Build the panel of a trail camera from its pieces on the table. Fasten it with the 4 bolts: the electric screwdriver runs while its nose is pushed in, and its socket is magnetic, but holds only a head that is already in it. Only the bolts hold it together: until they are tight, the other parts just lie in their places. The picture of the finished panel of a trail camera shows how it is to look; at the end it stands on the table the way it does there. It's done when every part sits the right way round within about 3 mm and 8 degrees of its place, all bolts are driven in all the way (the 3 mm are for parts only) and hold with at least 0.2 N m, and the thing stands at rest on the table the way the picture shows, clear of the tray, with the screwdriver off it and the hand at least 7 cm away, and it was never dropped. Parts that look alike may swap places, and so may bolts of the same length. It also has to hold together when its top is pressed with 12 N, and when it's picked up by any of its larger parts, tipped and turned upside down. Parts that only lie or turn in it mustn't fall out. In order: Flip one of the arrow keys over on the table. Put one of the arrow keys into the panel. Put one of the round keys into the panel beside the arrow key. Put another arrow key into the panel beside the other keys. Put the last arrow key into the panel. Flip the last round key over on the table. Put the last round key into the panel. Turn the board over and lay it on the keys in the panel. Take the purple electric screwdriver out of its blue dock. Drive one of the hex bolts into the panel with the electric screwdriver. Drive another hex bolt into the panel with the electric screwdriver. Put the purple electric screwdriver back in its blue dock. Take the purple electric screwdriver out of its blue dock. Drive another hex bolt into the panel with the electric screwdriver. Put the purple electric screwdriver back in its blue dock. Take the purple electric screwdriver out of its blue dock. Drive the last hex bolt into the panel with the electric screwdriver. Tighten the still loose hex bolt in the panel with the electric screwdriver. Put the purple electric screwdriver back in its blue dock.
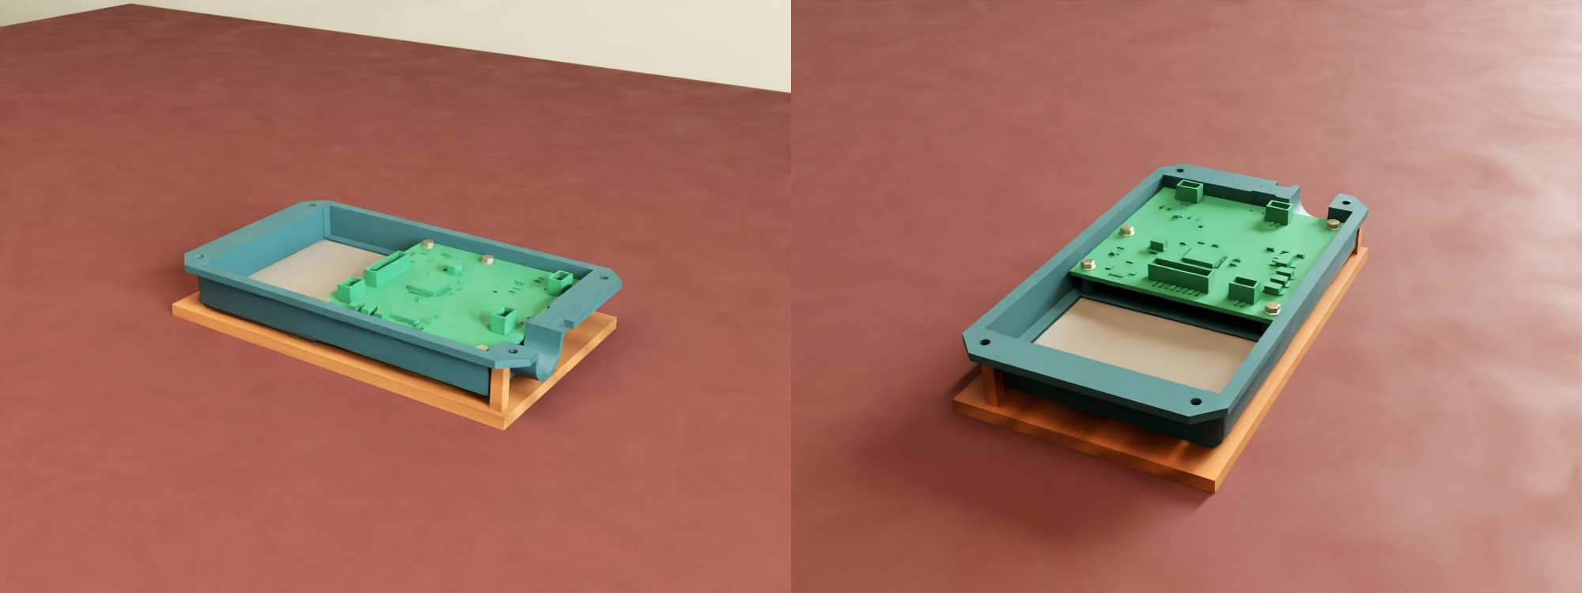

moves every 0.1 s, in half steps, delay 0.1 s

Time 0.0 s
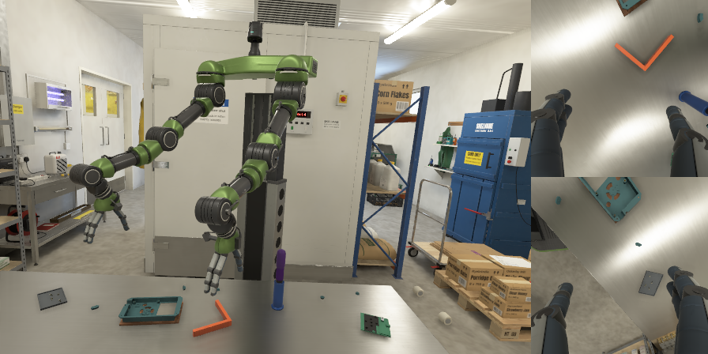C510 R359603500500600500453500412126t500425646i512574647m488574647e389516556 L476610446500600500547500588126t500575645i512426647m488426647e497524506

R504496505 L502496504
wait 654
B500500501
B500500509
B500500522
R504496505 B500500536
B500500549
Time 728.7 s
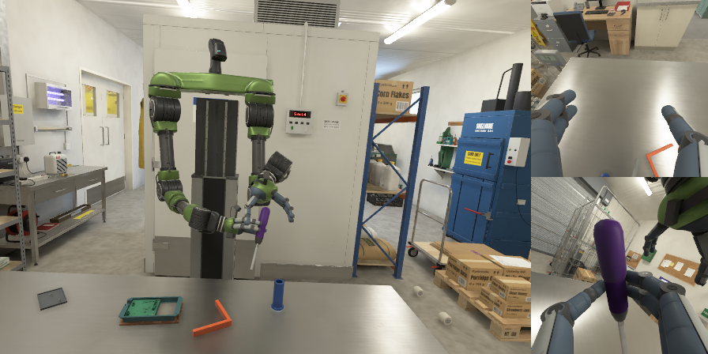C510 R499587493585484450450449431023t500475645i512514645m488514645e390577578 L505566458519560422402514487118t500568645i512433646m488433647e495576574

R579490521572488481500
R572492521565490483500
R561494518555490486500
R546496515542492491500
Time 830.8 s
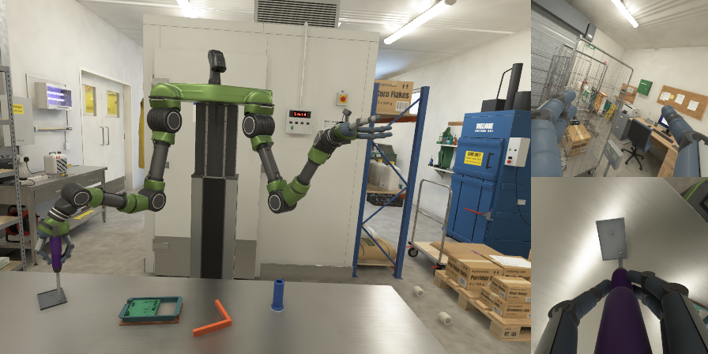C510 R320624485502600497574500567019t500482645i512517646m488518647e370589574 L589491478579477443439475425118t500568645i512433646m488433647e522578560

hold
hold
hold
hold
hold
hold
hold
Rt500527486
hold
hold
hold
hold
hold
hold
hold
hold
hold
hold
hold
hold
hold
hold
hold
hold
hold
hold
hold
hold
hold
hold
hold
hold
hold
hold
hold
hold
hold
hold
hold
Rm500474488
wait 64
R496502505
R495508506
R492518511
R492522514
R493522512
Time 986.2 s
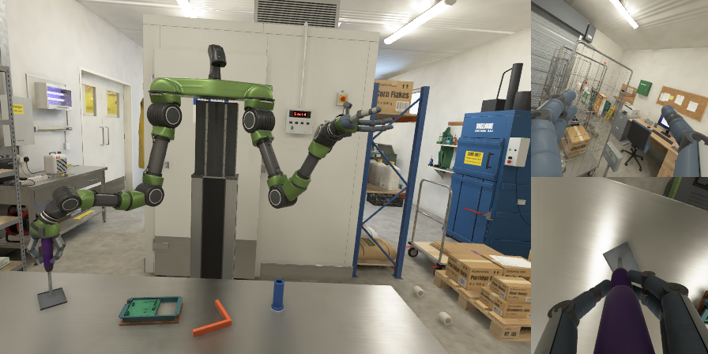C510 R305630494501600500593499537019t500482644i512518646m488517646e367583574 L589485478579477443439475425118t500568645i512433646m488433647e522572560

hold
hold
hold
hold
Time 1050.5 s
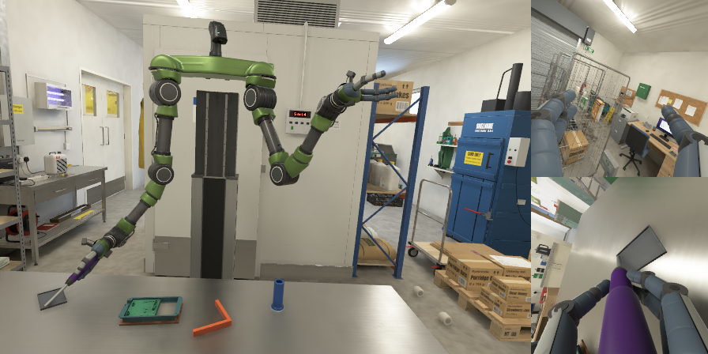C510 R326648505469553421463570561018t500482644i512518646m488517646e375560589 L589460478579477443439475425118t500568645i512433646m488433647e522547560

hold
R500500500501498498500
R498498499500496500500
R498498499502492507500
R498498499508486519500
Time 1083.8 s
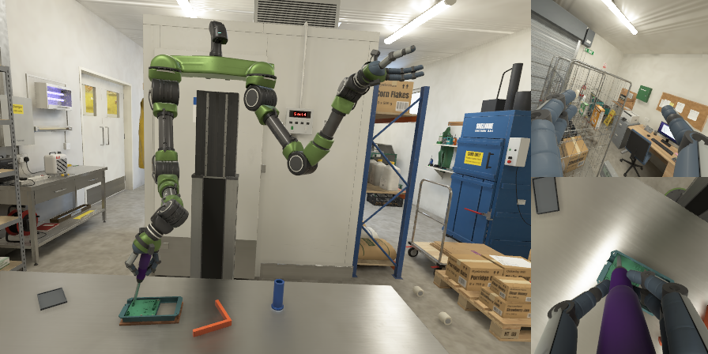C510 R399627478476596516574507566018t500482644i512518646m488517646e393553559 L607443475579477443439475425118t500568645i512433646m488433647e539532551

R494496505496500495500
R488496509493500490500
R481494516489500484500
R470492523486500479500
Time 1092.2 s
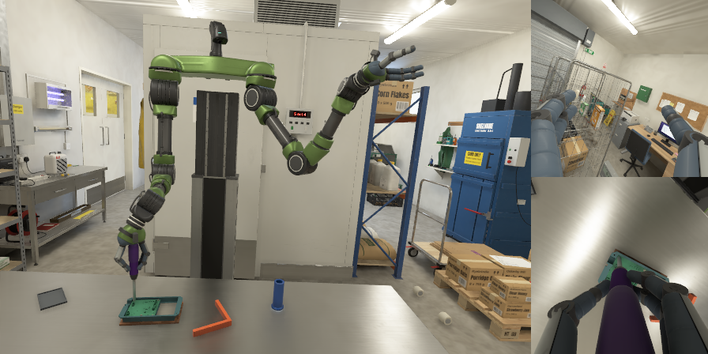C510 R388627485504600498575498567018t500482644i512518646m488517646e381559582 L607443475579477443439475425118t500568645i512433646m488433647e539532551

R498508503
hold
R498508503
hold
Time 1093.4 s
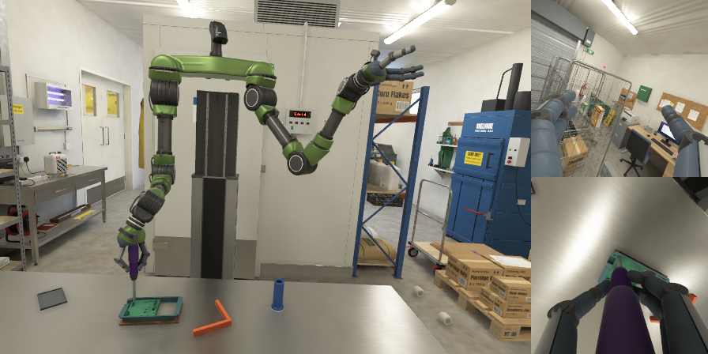C510 R388627485504600498575498567018t500482644i512518646m488517646e381559581 L607443475579477443439475425118t500568645i512433646m488433647e539532551

Ri500475489
hold
R498510503
hold
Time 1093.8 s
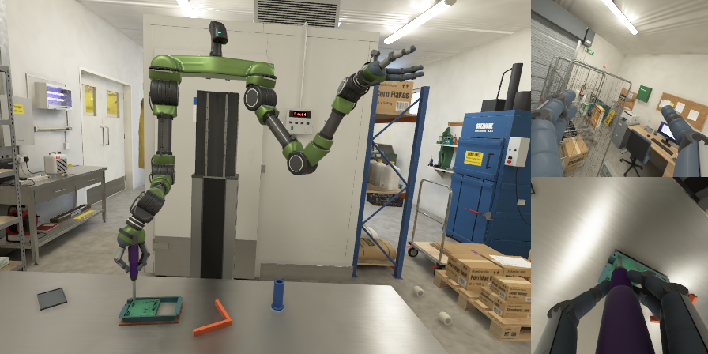C510 R388627485504600499575498567018t500482644i512518646m488517646e381559581 L607443475579477443439475425118t500568645i512433646m488433647e539533551

hold
R496510505
hold
hold
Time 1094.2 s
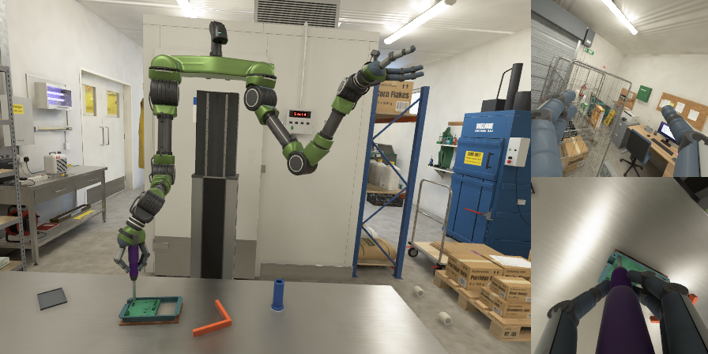C510 R388627485504600499575498567018t500482644i512518646m488517646e381559581 L607443475579477443439475425118t500568645i512433646m488433647e539533551

hold
hold
hold
hold
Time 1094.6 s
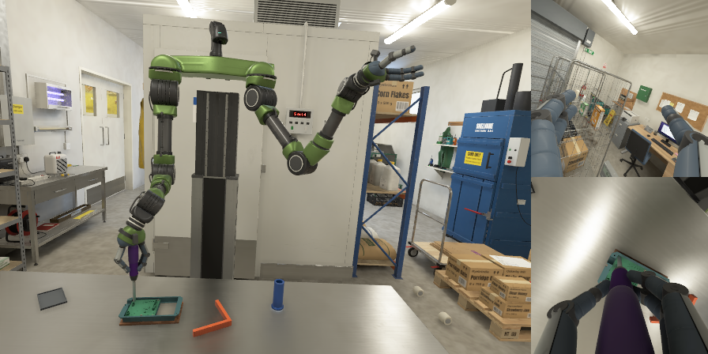C510 R388627485504600498574498567018t500482644i512518646m488516646e381559581 L607443475579477443439475425118t500568645i512433646m488433647e539533551

hold
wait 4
R500508503
R503506502503500502500
R511508496508500509500
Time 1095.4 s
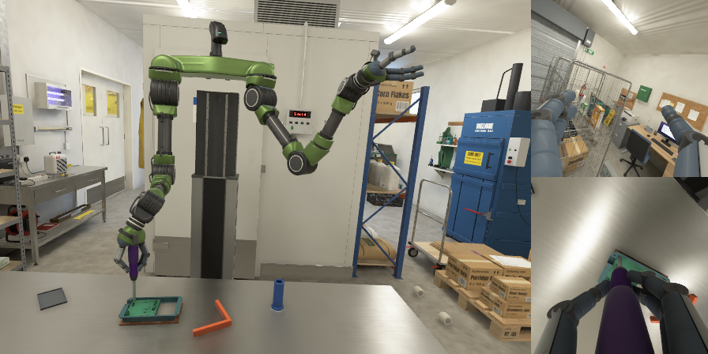C510 R388627485504600498575498567018t500482644i512518646m488516646e381559581 L607443475579477443439475425118t500568645i512433646m488433647e539532551

R522508487514500518500
R533510480521500526500
R539510474524502531500
R543514472525502534500
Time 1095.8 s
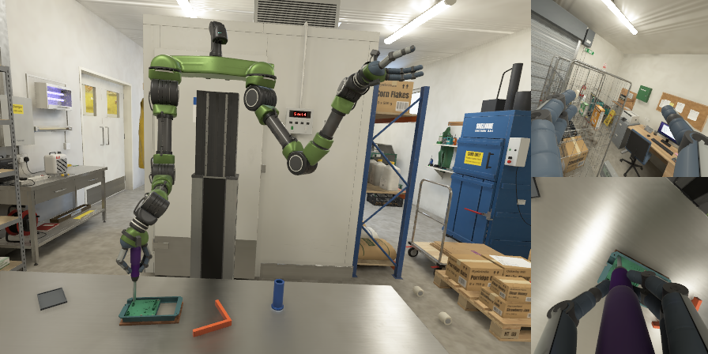C510 R391628483496600504575500567018t500482644i512518646m488516646e384558574 L607443475579477443439475425118t500568645i512433646m488433647e539532551

R543518470526502535500
R540520473525502534500
R535520476522504531500
R526514485516502525500
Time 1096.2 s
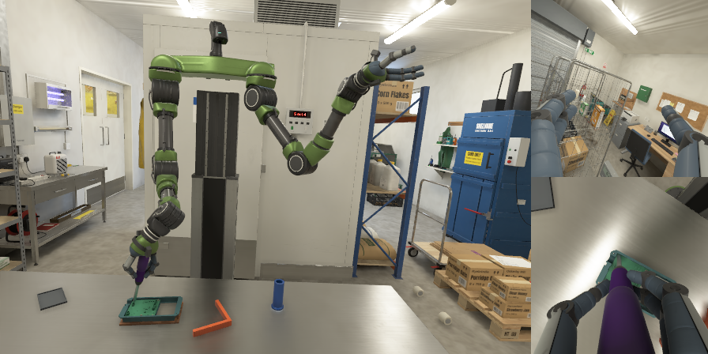C510 R398629478477595519575505566018t500482644i512518646m488516646e393552556 L607443475579477443439475425118t500568645i512433646m488433647e539532551

R513504492512502517500
R506494499
R500484503
R503470502
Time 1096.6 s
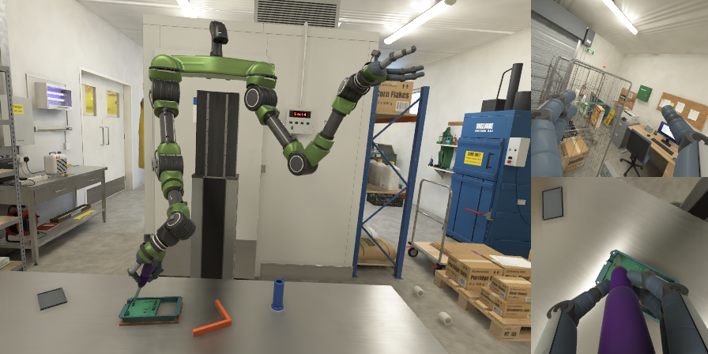C510 R402630475466590527575509566018t500482644i512518646m488517646e401543543 L607443475579477443439475425118t500568645i512433646m488433647e539533551

R509458494
R512454491
R512460491
R509470494
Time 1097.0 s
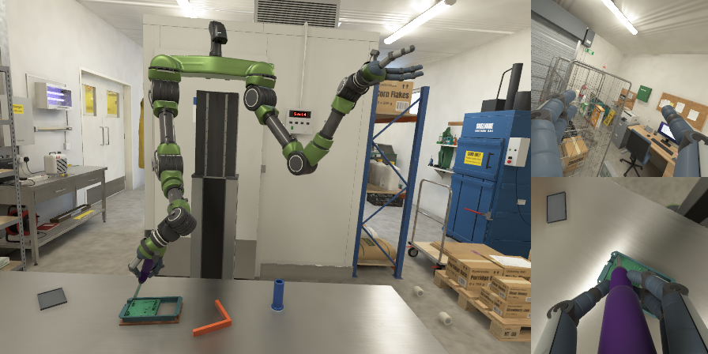C510 R403625475466590527575509566019t500482644i512518646m488517646e401544544 L606442475579477443439475425118t500568645i512433646m488433647e539533551

hold
hold
hold
hold
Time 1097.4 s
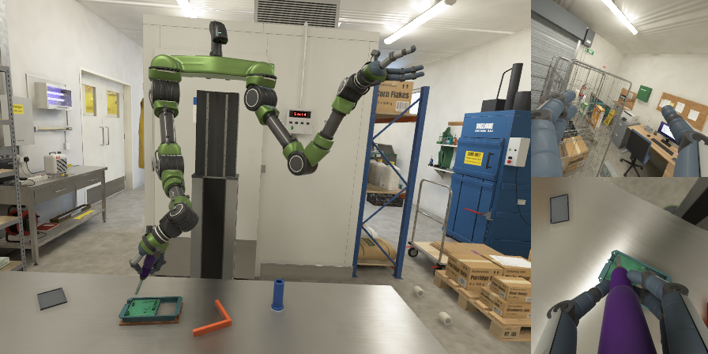C510 R404622474466590527575509566019t500482644i512518646m488517646e401544544 L607443475579477443439475425118t500568645i512433646m488433647e539533551

hold
hold
hold
hold
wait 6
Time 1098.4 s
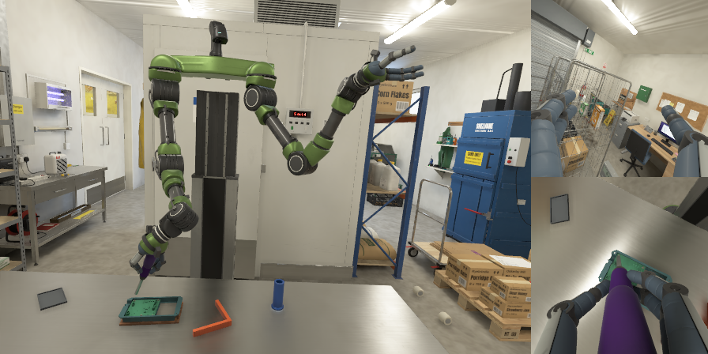C510 R404622474466590527575509566019t500482644i512518646m488517646e401544544 L607443475579477443439475425118t500568645i512433646m488433647e539533551

hold
hold
hold
hold
hold
hold
hold
hold
hold
hold
hold
hold
hold
hold
Rt500527487
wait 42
R499496502498500499500
R497494500497502498500
R495492496493506492500
R493490492487512488500
R490488487478520479500
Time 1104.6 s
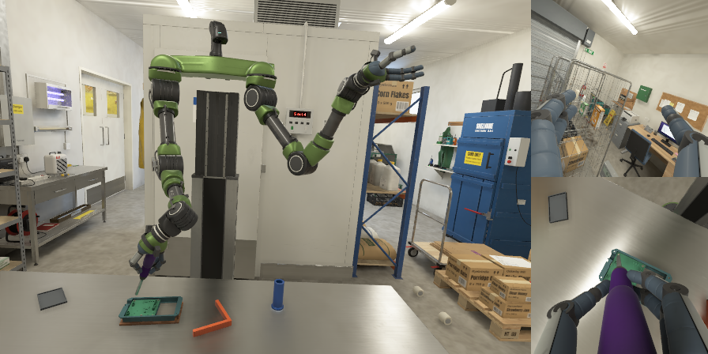C510 R404622473468591526576508564019t500482644i512518646m488517646e401545545 L607443475579477443439475425118t500568645i512433646m488433647e539533551

R489488482470526470500
R487488478464530465500
R490490477462532464500
R490494480465530466500i500474488
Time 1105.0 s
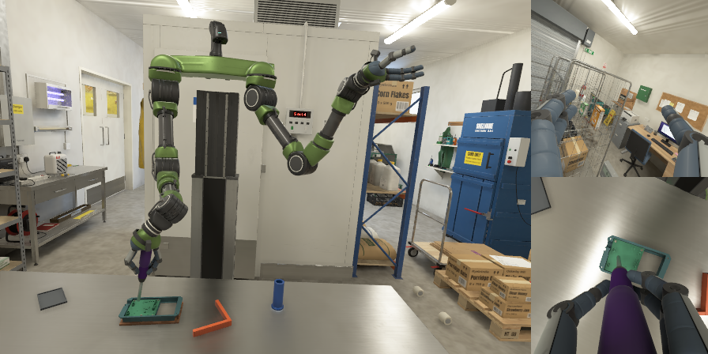C510 R403621469487598513586505551019t500482644i512518646m488517646e396548550 L607443475579477443439475425118t500568645i512433646m488433647e539533551

R492502481472526471500
R494508488478518479500
R495512494487512488500
R497512498493506492500
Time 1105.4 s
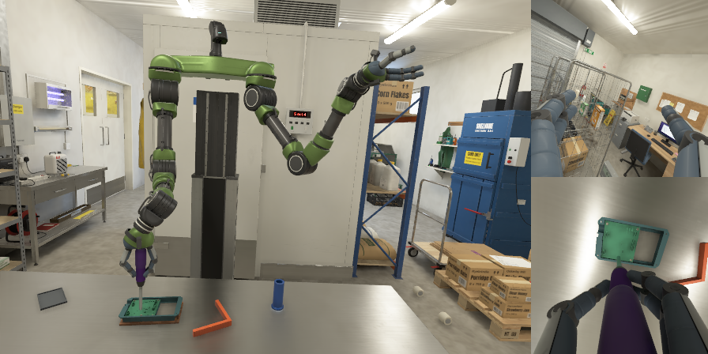C510 R403621466503600498592498539019t500482644i512518646m488516646e391552555 L607443475579477443439475425118t500568645i512433646m488433647e539533551

R497510500
hold
R498502503
hold
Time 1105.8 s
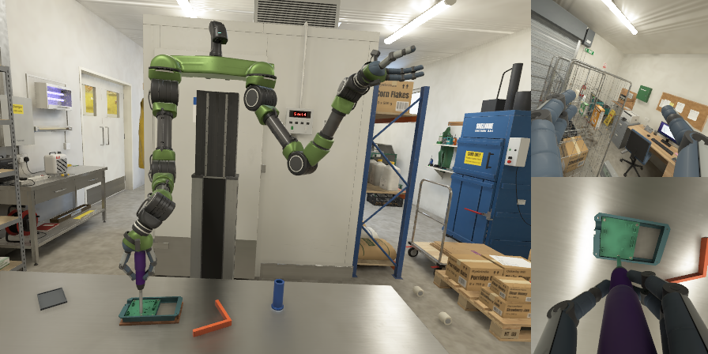C510 R403623465505600497593497537019t500482644i512518646m488516646e390552556 L607443475579477443439475425118t500568645i512433646m488433647e539533551

hold
hold
hold
R499496502
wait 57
R498498503
hold
R496502505
R496504505
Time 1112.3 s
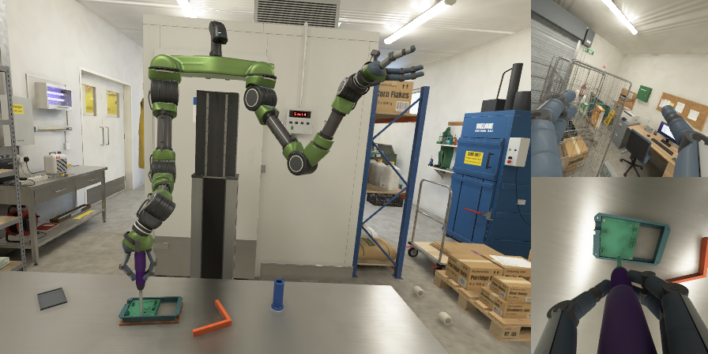C510 R403624466505600497593497537019t500482644i512518646m488516646e390552556 L607443475579477443439475425118t500568645i512433646m488433647e539533551

R496506505
R498504503
R498504503
hold
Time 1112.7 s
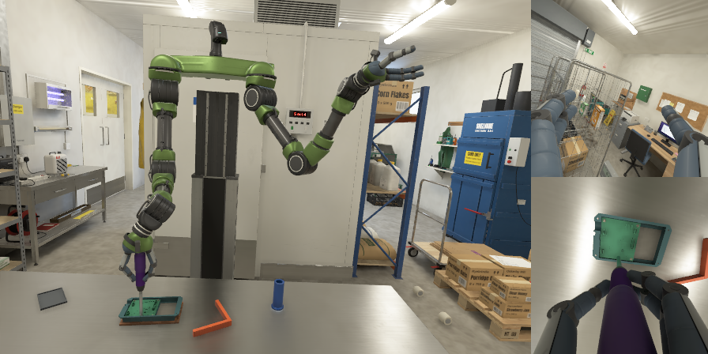C510 R402625466505600497593497537019t500482644i512518646m488516646e390552556 L607443475579477443439475425118t500568645i512433646m488433647e539533551

R499500502
hold
hold
hold
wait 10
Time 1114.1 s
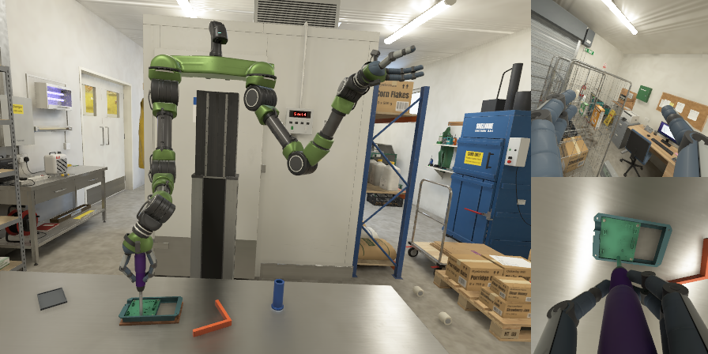C510 R402625466505600496593497537019t500482644i512518646m488516646e390552556 L607443475579477443439475425118t500568645i512433646m488433647e539533551

hold
hold
hold
hold
hold
hold
hold
hold
hold
hold
hold
hold
Ri500474487
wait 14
Rt500526488
hold
hold
hold
hold
hold
hold
hold
hold
hold
hold
hold
R498500503
R498502503
R498506503
R498510503
R498512503
R498512503m500477490
R498510503
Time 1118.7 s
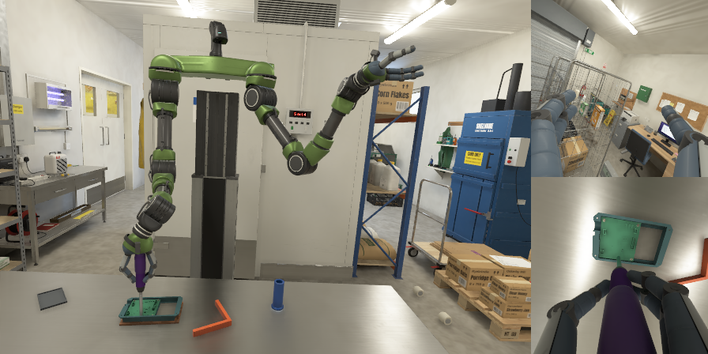C510 R402626466505600496593497537019t500482644i512518646m488516646e390552556 L607443475579477443439475425118t500568645i512433646m488433647e539533551

Ri500474488
hold
R499506504
R499508504
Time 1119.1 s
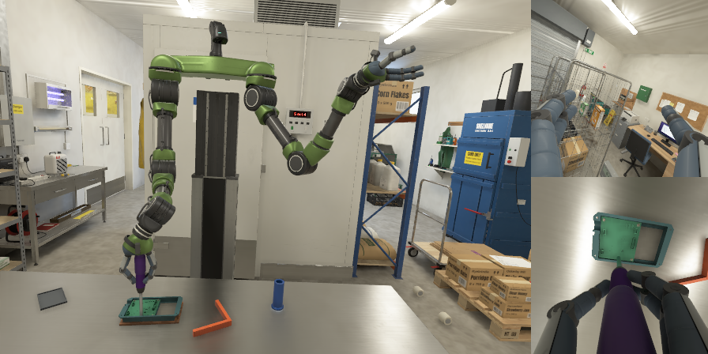C510 R402627466505600496593497537019t500482644i512518646m488516646e390552555 L607443475579477443439475425118t500568645i512433646m488433647e539533551

hold
R498508503
hold
hold
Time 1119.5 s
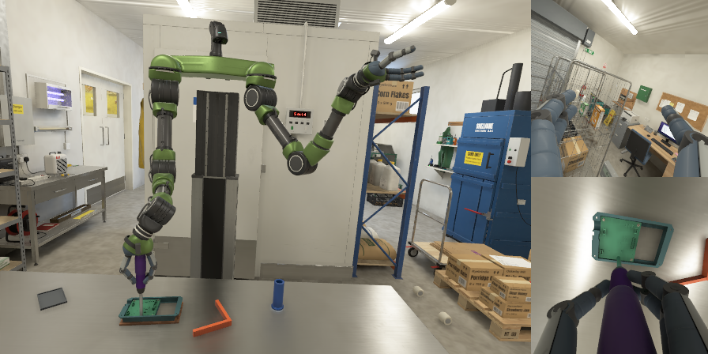C510 R403627466505600496593497537019t500482644i512518646m488516646e390552555 L607443475579477443439475425118t500568645i512433646m488433647e539533551

hold
R498508503
hold
hold
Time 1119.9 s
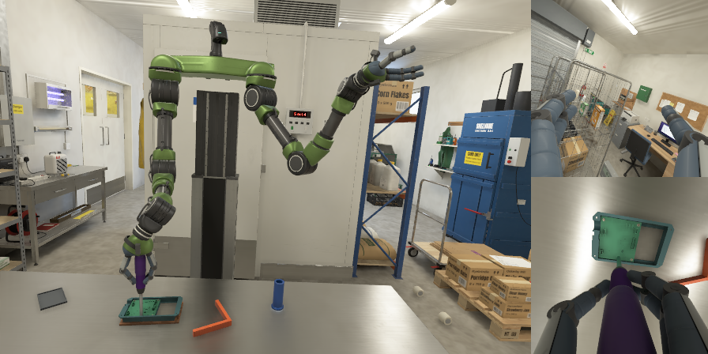C510 R403627466505600496593497537019t500482644i512518646m488516646e391552555 L607443475579477443439475425118t500568645i512433646m488433647e539533551

hold
hold
R496508505
hold
hold
